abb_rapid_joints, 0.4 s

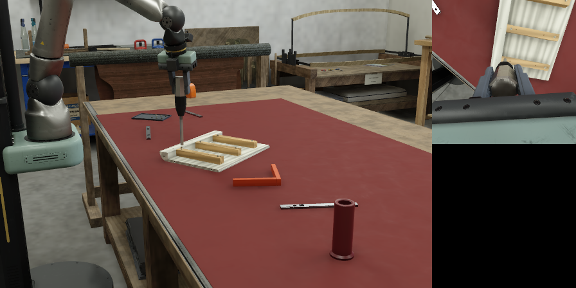R joints 46 13 11 106 11 61 -90, 437 -236 223, 14 16 -98, 76 -65 0, 33. Torso joints 429. Base. Camera -24 -1748 496, 34 90 -28, 93 -36 -2
MoveAbsJ [45.9,13.1,10.6,105.9,11.3,60.5,-90.4], vmax, fine, tool0;
g_MoveTo 33.3;
Set_torso [429.0];
Set_base [0.0,0.0,0.0];

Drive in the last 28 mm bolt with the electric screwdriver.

MoveAbsJ [46.4,13.3,10.3,106.3,11.4,60.1,-91.3], vmax, fine, tool0;
g_MoveTo 1.5;
